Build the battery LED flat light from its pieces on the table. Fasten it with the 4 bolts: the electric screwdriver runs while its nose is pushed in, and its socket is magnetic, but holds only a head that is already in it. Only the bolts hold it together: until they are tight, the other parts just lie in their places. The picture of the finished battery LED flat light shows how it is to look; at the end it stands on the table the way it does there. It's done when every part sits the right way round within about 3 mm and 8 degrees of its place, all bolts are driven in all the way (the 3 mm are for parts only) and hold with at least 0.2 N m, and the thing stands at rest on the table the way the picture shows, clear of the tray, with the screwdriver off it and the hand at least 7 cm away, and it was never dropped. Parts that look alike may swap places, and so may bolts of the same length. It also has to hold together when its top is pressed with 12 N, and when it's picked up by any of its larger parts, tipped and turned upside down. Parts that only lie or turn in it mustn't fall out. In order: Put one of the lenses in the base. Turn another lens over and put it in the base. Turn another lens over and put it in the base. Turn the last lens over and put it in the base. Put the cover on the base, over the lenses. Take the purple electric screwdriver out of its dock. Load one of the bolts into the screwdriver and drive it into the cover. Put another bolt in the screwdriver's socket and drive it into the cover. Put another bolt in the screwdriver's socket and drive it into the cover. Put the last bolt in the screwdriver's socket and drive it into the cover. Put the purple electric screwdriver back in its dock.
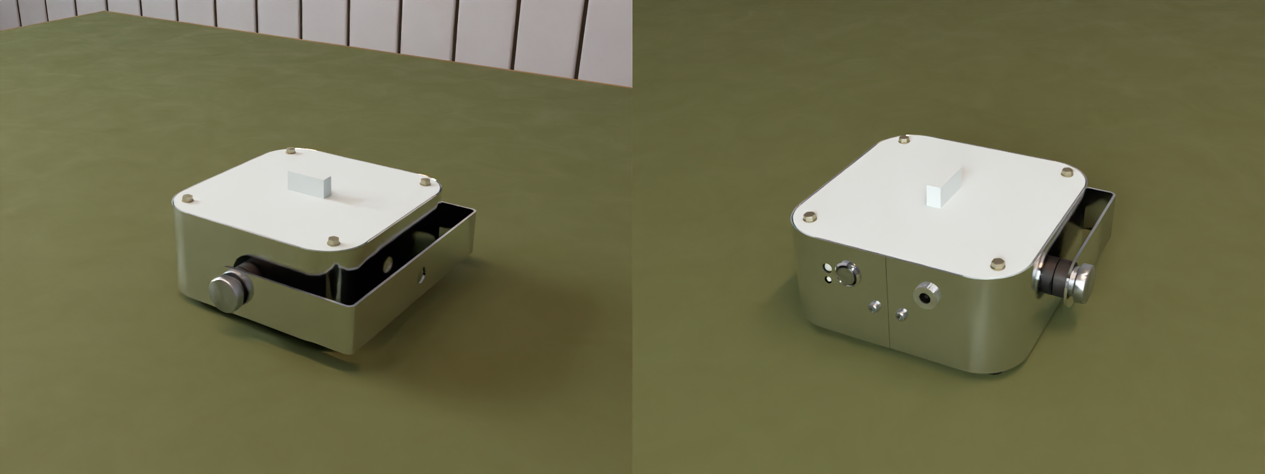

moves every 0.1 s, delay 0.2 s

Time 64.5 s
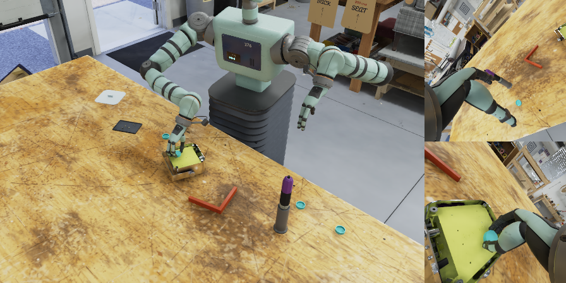C538 R466743543503600501434502425025t514520605i521555605m505559605e435692621 L576681511502600502552498585081t513510603i518411604m503411605e651665562

R501499501500501500500t501511497
R502499501500495500500
R501499501500492500500e497494502
R501499501500492500500m500493498
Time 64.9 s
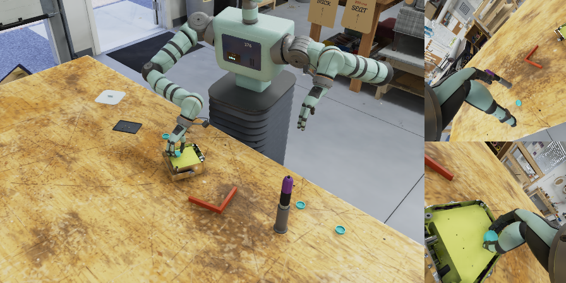C538 R466743543503600500429502430025t513520605i521555605m505559605e436693619 L576681511502600502552498585081t513510603i518411604m503411605e651665562

R500499501500492500500
R500499502500494499500
R500498502500499499500
R500499502500504500500
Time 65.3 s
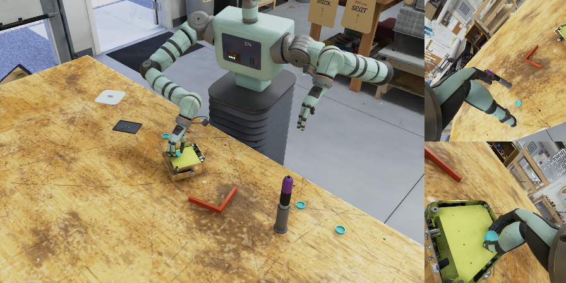C538 R466743543502600500438502422024t514521604i521555605m505559605e435691621 L576681511502600502552498585081t513510603i518411604m503411605e652665563

R500499502500506500500t499510498
R500499502500505500500
hold
hold
